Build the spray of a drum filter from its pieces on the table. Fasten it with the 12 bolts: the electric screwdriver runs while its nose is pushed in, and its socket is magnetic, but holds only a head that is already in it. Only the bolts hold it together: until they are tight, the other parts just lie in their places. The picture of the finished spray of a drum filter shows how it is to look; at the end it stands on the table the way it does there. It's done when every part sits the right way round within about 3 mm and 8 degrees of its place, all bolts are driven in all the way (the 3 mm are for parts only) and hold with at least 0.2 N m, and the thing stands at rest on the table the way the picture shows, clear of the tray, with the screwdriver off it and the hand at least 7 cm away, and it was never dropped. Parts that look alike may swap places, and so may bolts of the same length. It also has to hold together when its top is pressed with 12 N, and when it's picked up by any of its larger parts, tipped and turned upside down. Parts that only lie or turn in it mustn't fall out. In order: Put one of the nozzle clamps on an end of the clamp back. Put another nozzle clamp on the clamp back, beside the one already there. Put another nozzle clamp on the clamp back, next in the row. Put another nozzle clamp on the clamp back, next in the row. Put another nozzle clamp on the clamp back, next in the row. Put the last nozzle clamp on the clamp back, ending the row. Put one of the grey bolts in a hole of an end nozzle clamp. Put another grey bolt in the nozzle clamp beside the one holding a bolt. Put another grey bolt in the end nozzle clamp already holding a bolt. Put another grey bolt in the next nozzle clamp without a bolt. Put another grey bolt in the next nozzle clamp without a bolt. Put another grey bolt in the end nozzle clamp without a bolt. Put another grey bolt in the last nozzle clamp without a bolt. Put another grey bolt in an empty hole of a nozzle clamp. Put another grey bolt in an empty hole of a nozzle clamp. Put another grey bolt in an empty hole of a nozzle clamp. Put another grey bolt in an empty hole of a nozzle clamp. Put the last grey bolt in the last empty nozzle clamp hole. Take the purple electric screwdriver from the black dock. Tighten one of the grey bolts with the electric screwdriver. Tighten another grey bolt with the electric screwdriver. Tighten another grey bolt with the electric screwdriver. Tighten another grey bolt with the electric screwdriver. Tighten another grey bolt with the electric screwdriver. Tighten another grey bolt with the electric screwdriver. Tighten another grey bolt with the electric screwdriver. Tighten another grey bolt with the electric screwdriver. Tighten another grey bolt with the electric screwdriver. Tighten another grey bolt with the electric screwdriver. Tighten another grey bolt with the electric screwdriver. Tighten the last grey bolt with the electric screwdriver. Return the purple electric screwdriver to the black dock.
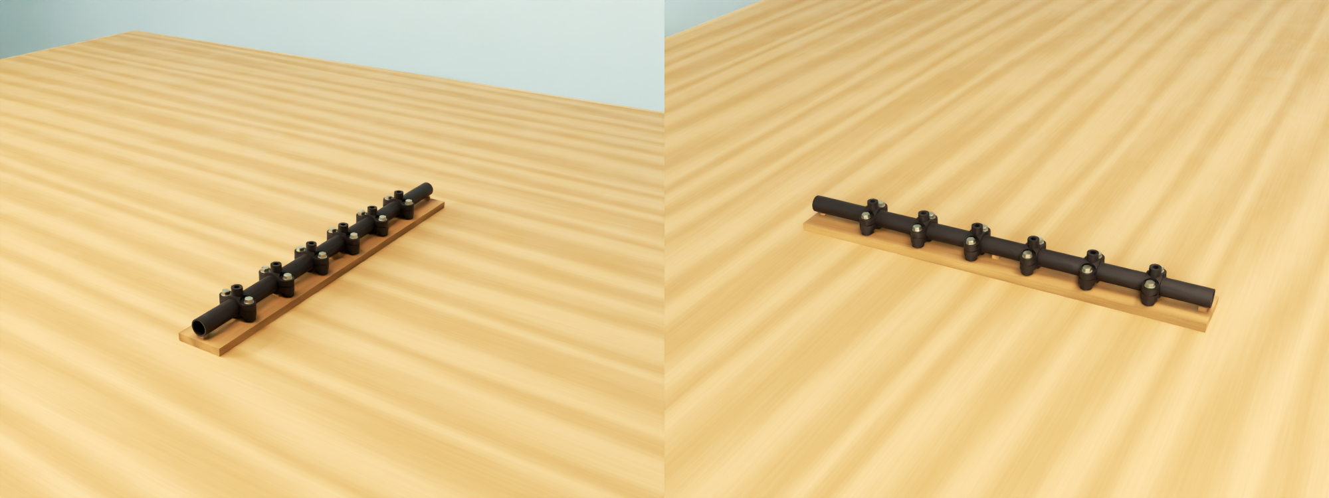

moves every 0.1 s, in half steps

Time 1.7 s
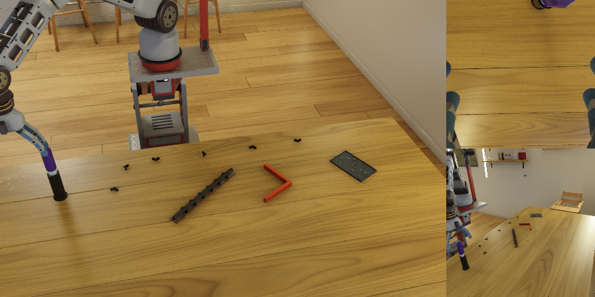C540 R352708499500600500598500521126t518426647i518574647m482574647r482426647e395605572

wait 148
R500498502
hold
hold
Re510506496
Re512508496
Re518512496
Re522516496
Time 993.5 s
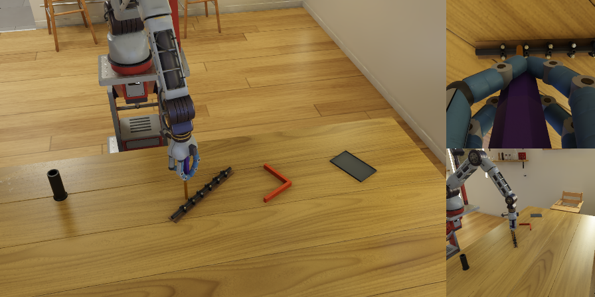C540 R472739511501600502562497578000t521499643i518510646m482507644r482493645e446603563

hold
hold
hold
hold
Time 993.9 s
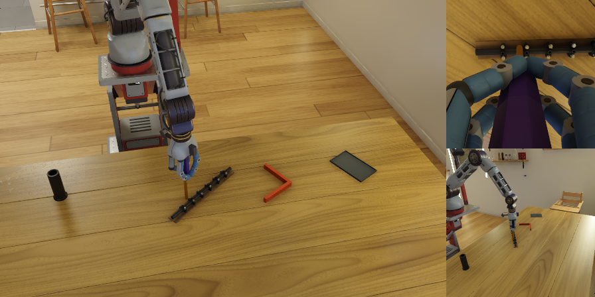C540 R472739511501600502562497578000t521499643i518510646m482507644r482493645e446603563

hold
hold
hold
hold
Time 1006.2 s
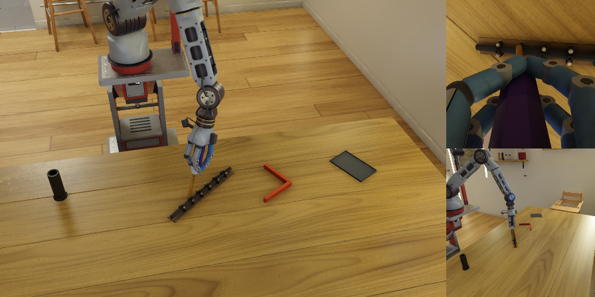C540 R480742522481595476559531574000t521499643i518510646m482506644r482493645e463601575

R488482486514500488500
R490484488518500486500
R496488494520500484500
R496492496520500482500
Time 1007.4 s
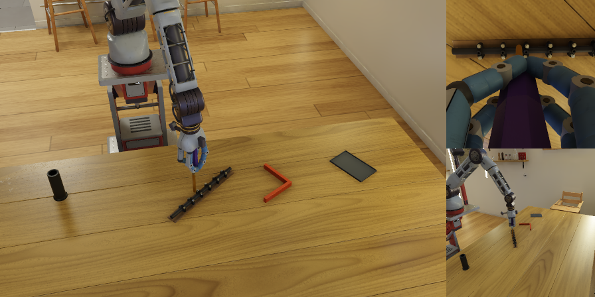C540 R478739520502600501562498578000t521499643i518509646m482506644r482493645e450600568

hold
hold
hold
hold
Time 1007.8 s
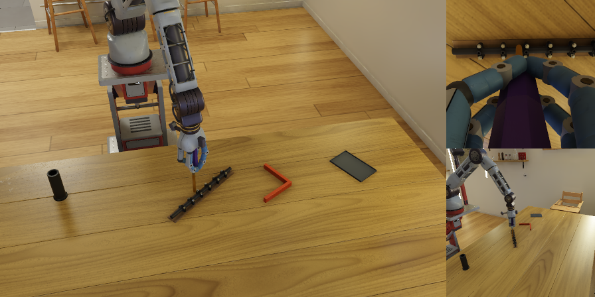C540 R478739520502600501562498578000t521499643i518509646m482506644r482493645e450600568

hold
hold
hold
hold
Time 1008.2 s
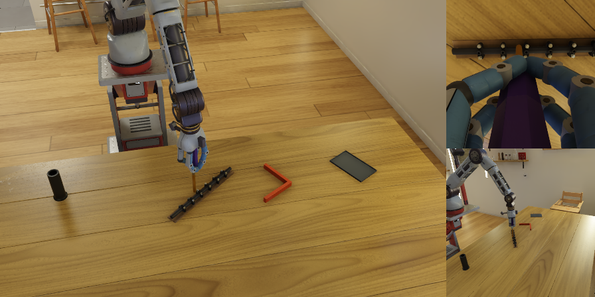C540 R478739520502600501562498578000t521499643i518509646m482506644r482493645e450600568

hold
hold
hold
hold
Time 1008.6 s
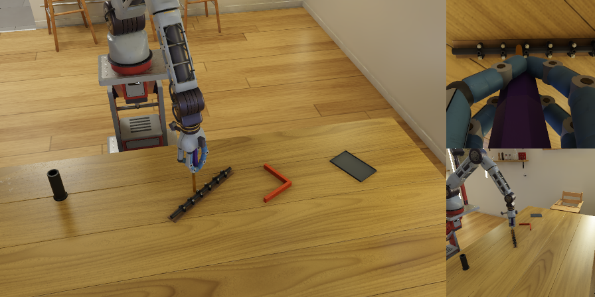C540 R478739520502600501562498578000t521499643i518509646m482506644r482493645e450600568

R500498502
R504498506
R506498510
R508498510
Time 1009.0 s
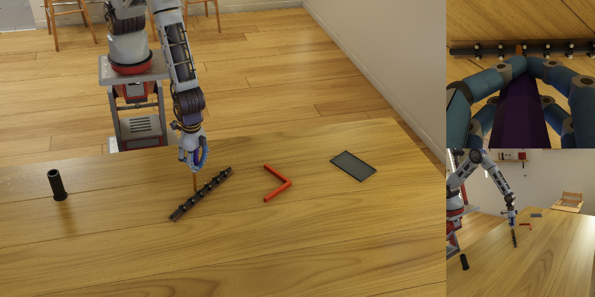C540 R479739521502600501562498578000t521499643i518509646m482506644r482493645e451600568

R508500508
R508500508
R506500508
R504500504
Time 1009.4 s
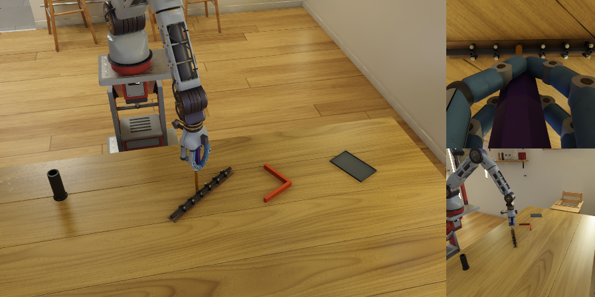C540 R480740523502600501562498578000t521499643i518509646m482506644r482493645e452599569

hold
R500502500
hold
R498502500
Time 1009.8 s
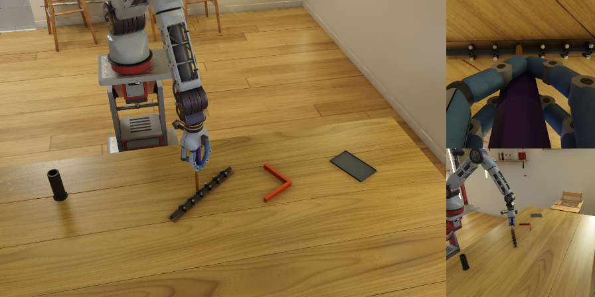C540 R480740523502600501562498578000t521499643i518509646m482506644r482493645e452600569

hold
R500502500
R500502502
hold
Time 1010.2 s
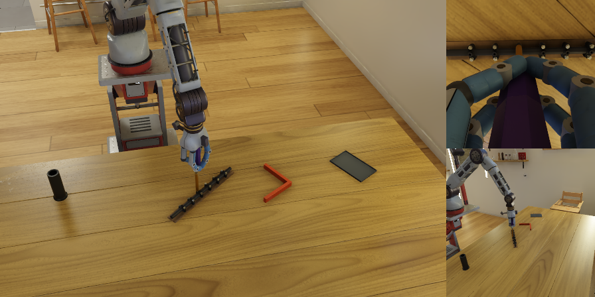C540 R480741523502600501562498578000t521499643i518509646m482506644r482493645e452600569

R500498500
hold
hold
hold
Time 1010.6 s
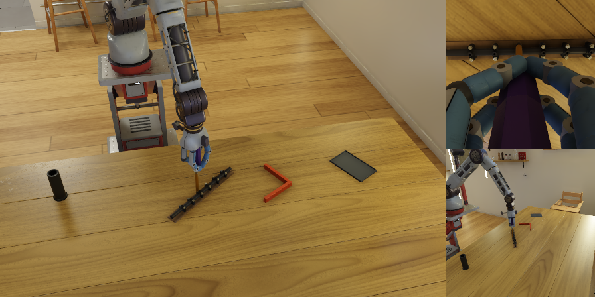C540 R480741523502600501562498578000t521499643i518509646m482506644r482493645e452600569

hold
hold
hold
hold
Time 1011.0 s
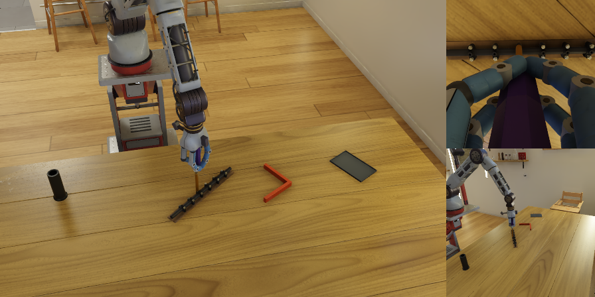C540 R480741523502600501562498578000t521499643i518509646m482506644r482493645e452600569

hold
hold
hold
hold
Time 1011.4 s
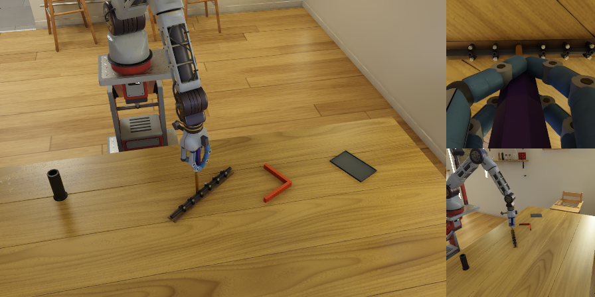C540 R480741523502600501562498578000t521499643i518509646m482506644r482493645e452600569

hold
hold
hold
hold
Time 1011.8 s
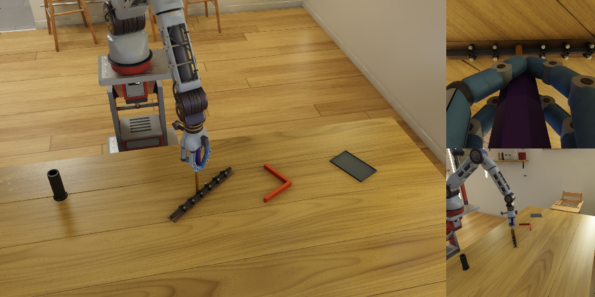C540 R480741523502600501562498578000t521499643i518509646m482506644r482493645e452600569

hold
R500504500
R500510500
R500514502
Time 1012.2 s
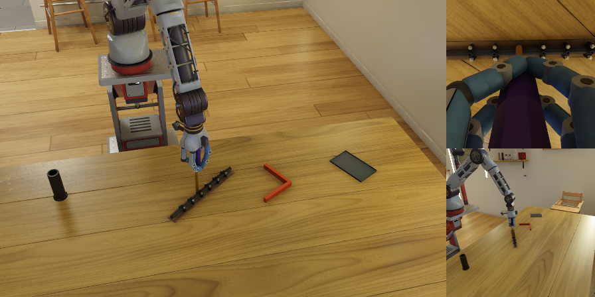C540 R480741523502600501562498578000t521499643i518509646m482506644r482494645e452601569

hold
hold
R500510500m500471480
hold
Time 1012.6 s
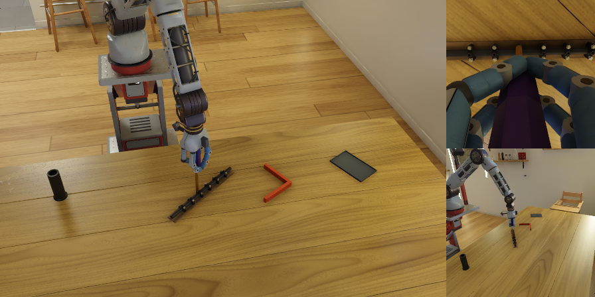C540 R480742523502600501562498578000t521499643i518509646m482505644r482494645e453601568

hold
R500510502
R500512502
hold
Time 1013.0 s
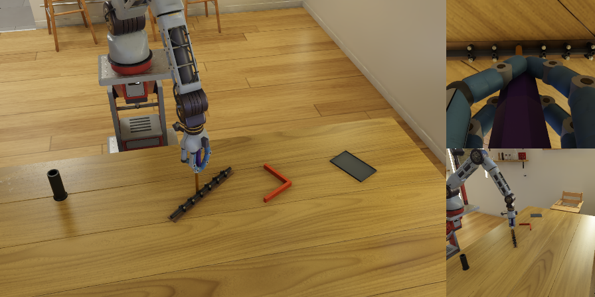C540 R480742523502600501562498578000t521499643i518509646m482505644r482494645e453601568

hold
hold
hold
R498512502
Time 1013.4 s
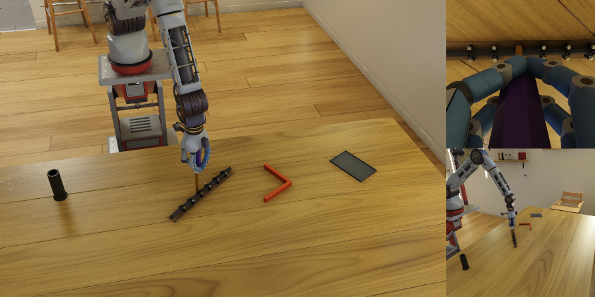C540 R480742523502600501562498578000t521499643i518509646m482505644r482494645e453601568

hold
hold
R500512502
hold
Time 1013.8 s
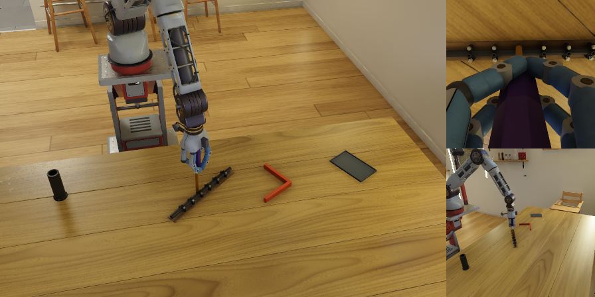C540 R480742523502600501562498578000t521499643i518509646m482505644r482494645e453601568

hold
hold
hold
R500512502
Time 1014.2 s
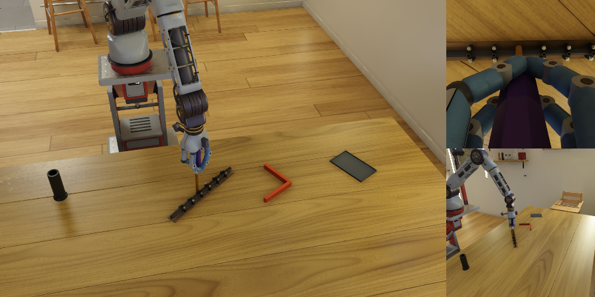C540 R480743523502600501562498578000t521499643i518509646m482505644r482494645e453601568

hold
hold
R498512500
hold
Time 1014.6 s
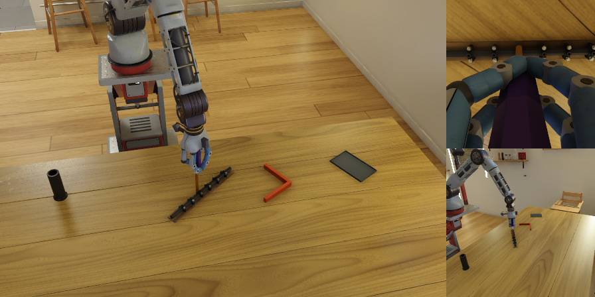C540 R480743523502600501562498578000t521499643i518510646m482505644r482494645e453602568

hold
R500512502
hold
R500512502
